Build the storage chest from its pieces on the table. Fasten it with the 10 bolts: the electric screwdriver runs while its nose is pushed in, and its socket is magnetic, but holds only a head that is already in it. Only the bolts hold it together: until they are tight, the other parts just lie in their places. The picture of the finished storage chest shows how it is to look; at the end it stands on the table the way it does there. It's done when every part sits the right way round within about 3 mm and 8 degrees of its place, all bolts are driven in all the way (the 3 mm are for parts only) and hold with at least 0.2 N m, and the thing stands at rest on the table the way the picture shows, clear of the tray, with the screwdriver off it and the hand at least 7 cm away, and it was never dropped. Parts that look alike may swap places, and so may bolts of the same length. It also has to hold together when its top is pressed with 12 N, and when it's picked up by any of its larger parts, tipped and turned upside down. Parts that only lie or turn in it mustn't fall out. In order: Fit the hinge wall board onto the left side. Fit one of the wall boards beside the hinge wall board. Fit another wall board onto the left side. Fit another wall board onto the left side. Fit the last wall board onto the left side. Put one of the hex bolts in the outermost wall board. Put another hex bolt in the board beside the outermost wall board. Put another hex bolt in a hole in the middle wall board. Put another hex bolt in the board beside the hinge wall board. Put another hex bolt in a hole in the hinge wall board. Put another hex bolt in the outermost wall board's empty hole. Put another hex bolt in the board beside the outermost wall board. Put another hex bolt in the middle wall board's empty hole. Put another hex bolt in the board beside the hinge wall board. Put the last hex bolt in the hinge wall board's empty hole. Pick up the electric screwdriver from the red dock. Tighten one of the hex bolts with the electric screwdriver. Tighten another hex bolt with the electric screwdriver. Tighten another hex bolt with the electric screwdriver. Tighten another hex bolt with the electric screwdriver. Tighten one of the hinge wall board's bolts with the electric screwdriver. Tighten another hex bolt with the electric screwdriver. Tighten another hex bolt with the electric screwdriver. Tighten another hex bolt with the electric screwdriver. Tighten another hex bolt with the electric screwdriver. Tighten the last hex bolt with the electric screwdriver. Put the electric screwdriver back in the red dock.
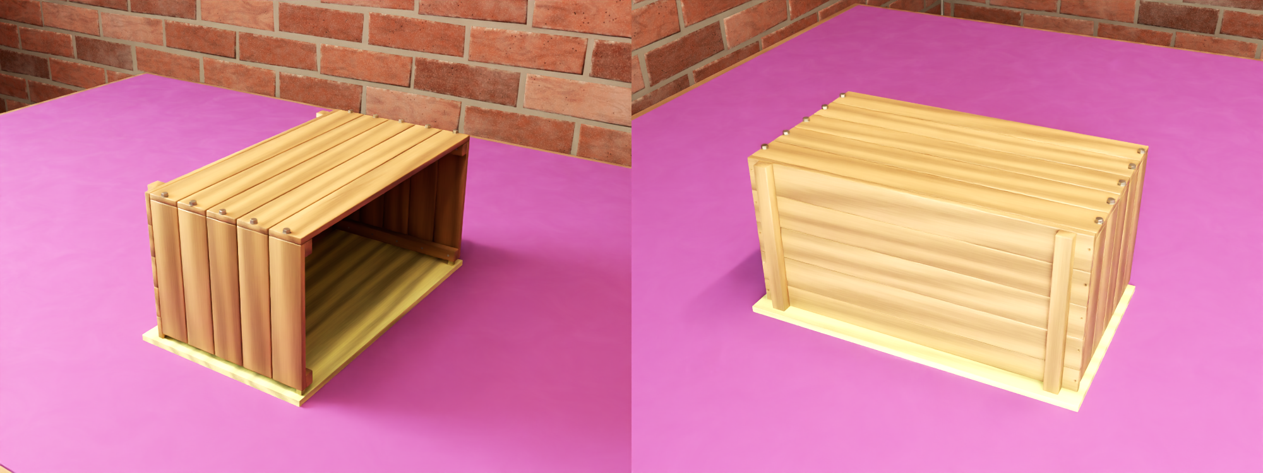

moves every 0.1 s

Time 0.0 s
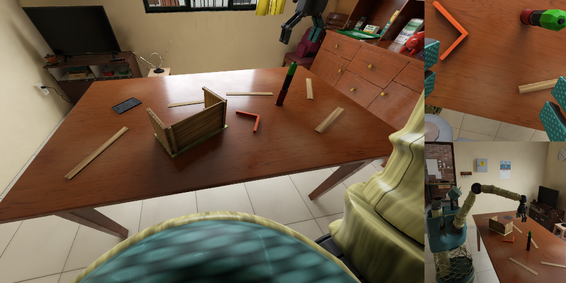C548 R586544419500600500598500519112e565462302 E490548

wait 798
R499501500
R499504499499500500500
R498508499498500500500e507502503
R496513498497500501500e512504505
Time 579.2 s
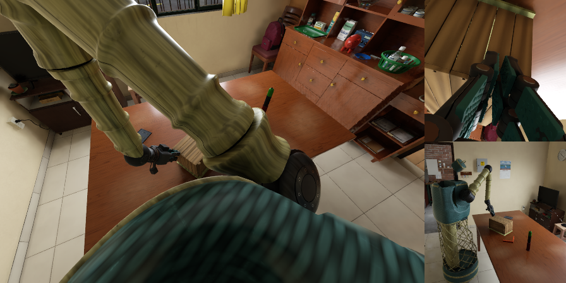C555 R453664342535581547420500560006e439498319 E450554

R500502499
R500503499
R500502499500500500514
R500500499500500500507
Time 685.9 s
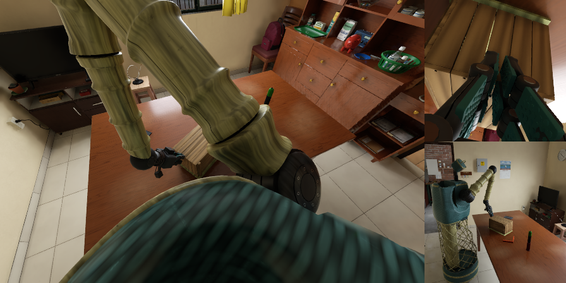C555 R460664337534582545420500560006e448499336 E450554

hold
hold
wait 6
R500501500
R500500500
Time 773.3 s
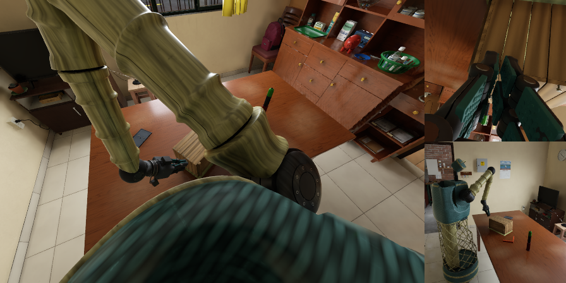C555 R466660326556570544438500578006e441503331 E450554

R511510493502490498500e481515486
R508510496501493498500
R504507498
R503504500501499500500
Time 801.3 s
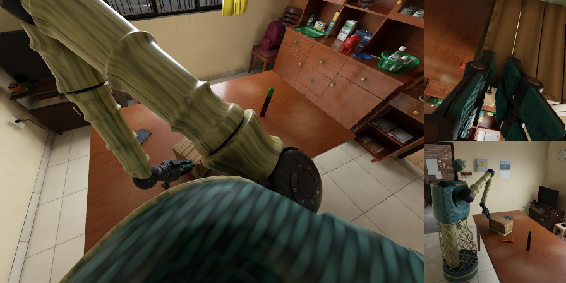C555 R472666328553567552430500571013e433511327 E450554

hold
hold
hold
hold
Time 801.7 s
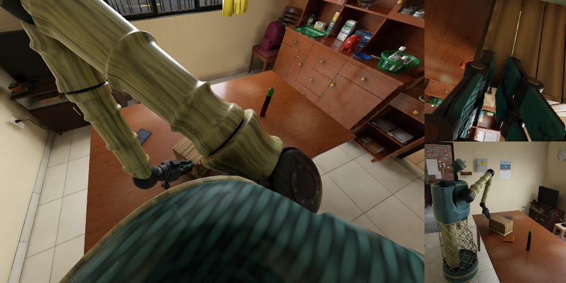C555 R472666328553567552430500571013e433511327 E450554

hold
hold
hold
hold
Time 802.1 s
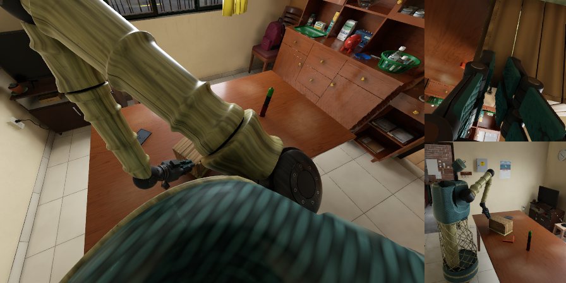C555 R472666328553567552430500571013e433511327 E450554

hold
hold
hold
hold
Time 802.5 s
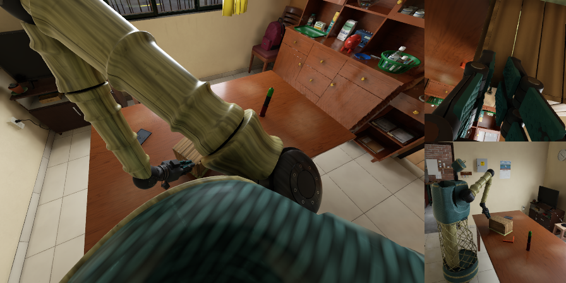C555 R472666328553567552430500571013e433511327 E450554

hold
hold
hold
hold
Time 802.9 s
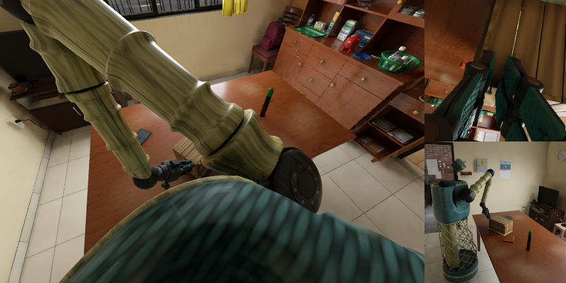C555 R472666328553567552430500571013e433511327 E450554

hold
hold
hold
hold
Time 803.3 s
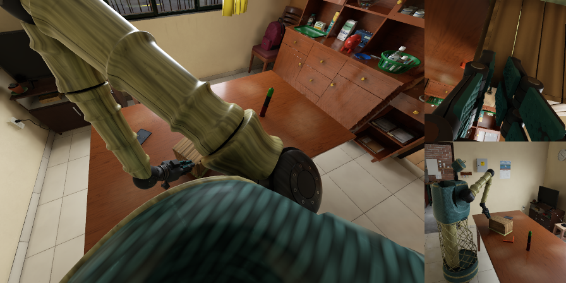C555 R472666328553567552430500571013e433511327 E450554

hold
hold
hold
hold
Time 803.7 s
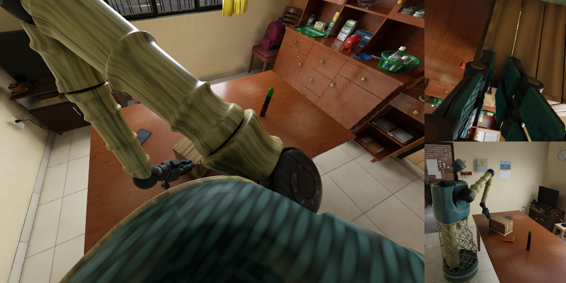C555 R472666328553567552430500571013e433511327 E450554

hold
hold
hold
hold
hold
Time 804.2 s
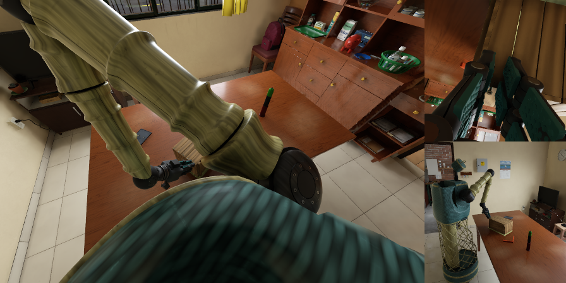C555 R472666328553567552430500571013e433511327 E450554

hold
hold
hold
hold
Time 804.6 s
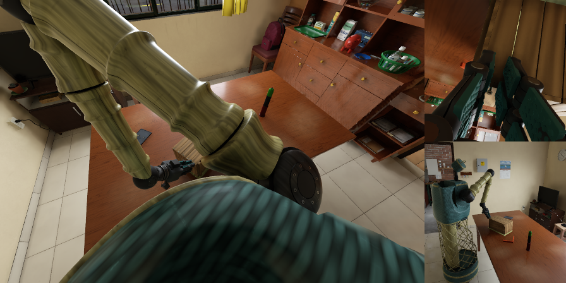C555 R472666328553567552430500571013e433511327 E450554

hold
hold
hold
hold
hold
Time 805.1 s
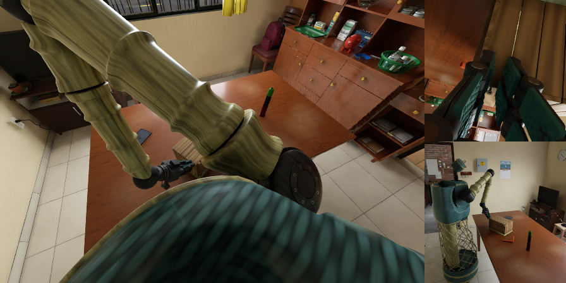C555 R472666328553567552430500571013e433511327 E450554

hold
hold
hold
hold
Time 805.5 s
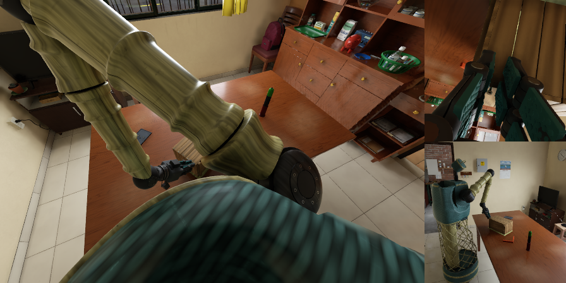C555 R472666328553567552430500571013e433511327 E450554

hold
hold
hold
hold
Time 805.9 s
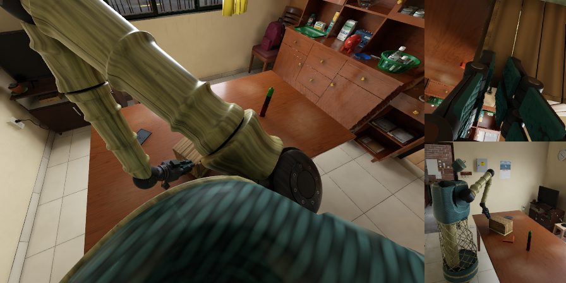C555 R472666328553567552430500571013e433511327 E450554

hold
hold
hold
hold
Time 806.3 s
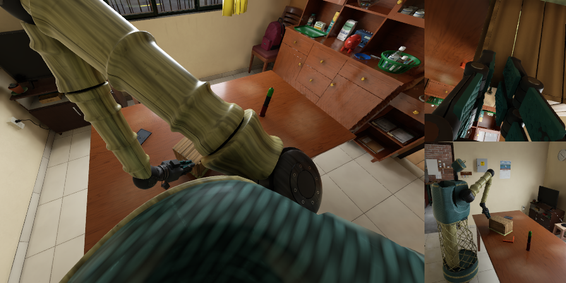C555 R472666328553567552430500571013e433511327 E450554

hold
hold
hold
hold
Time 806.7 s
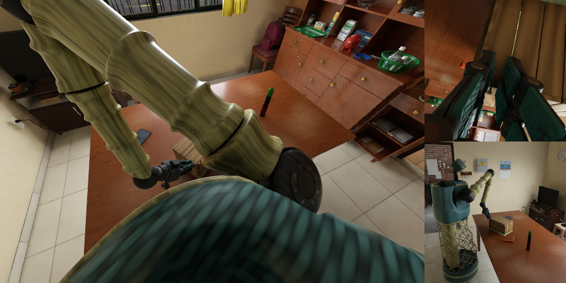C555 R472666328553567552430500571013e433511327 E450554

hold
hold
hold
hold
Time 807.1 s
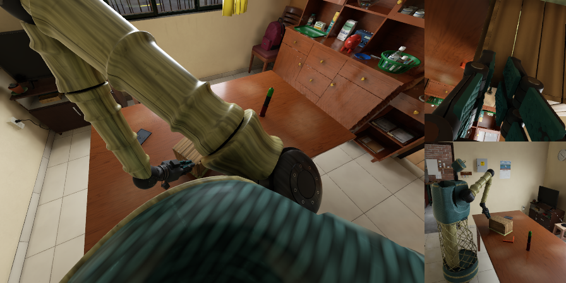C555 R472666328553567552430500571013e433511327 E450554

hold
hold
hold
hold
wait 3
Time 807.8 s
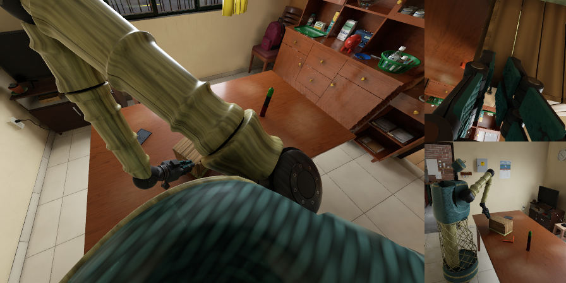C555 R472666328553567552430500571013e433511327 E450554

hold
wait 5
R499499500
R497496500499500501500e507494505
R493492501498501502500
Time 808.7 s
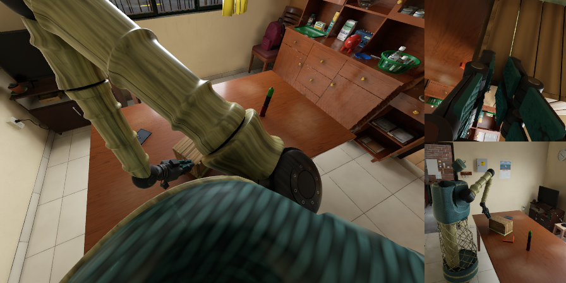C555 R472666328552567552430500571013e435510327 E450554

R485489505497503504500
R477488511495504506500
R468487518492506509500e541475533
R462489523491508511500
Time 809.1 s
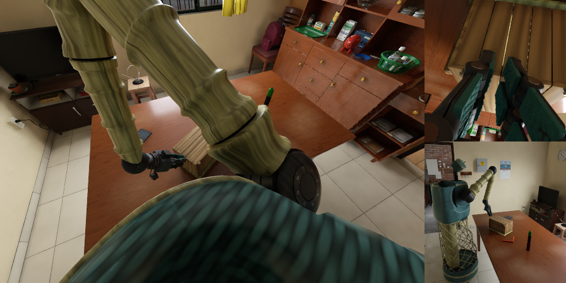C555 R460660333548577541435500576013e447501336 E450554

R459493527490509512500e548488543
R457496529490509513500
R458495531491509514500e547499541
R459494533491508515500
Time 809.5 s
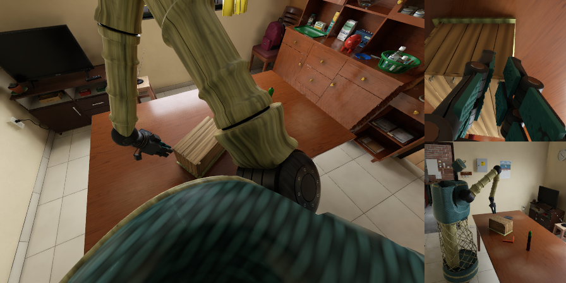C555 R444658344538589525445500583013e467498354 E450554

R460495534491508515500e544508538
R459496535492509515500
R459497533493509515500e535516532
R459498531493509516500
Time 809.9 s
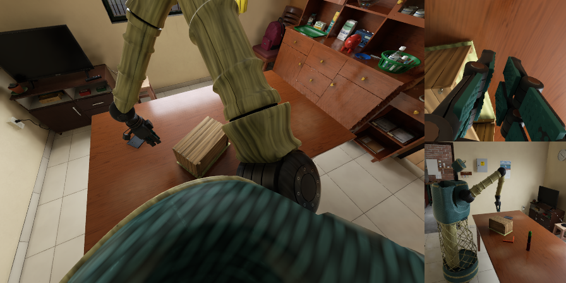C555 R424656360518598508458500591013e484502369 E450554

R461498531494509516500
R461499532495509516500e524520524
R463503531495509516500
R464508531495509517500
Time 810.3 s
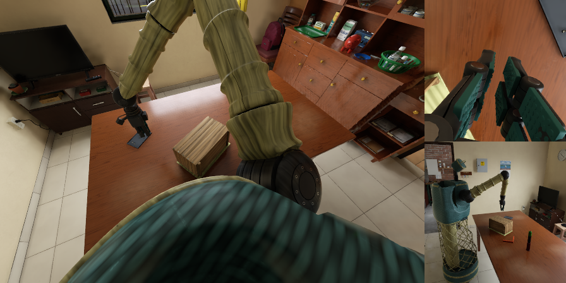C555 R408656374496600498470500596013e494512380 E450554

R464511528496509517500
R464515527496509517500e508530517
R465520526497509517500
R467524526498509518500e501532514
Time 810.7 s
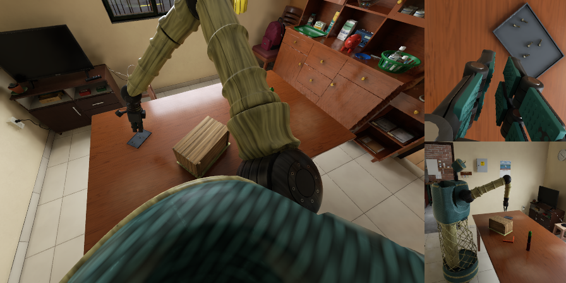C555 R392663386472596495483500599013e497524387 E450554

R470526524498509518500
R473529522498509518500
R474533521499509518500
R475537520500509517500
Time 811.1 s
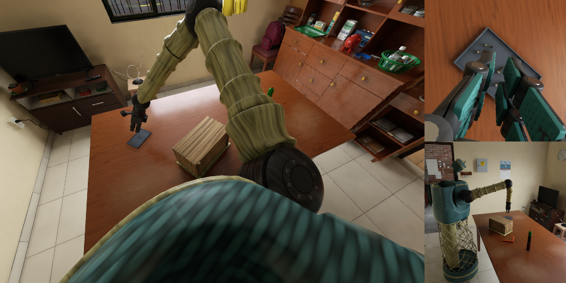C555 R382673395451587497495501600013e494538391 E450554

R477538519501509516500
R480534517501508515500
R484528513501507513500
R490523509501505509500
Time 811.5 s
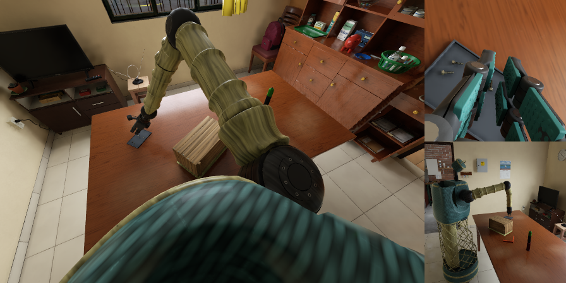C555 R373689404433574505508500600013e479545387 E450554

R494518504501503506500
R496513501501502504500
R498509498
R500505498
